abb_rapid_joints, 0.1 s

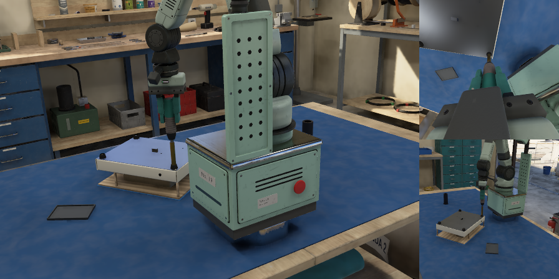R joints -1 11 25 141 -10 29 69, 265 88 243, 0 0 -100, -58 -82 1, 30. Camera -847 588 608, 82 -46 -34, -50 -86 -5
MoveAbsJ [-1.2,11.5,24.7,140.8,-10.0,29.5,69.5], vmax, fine, tool0;
g_MoveTo 29.7;

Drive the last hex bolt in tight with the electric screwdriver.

MoveAbsJ [-1.4,11.8,24.5,141.1,-10.4,28.4,69.9], vmax, fine, tool0;
g_MoveTo 0.0;
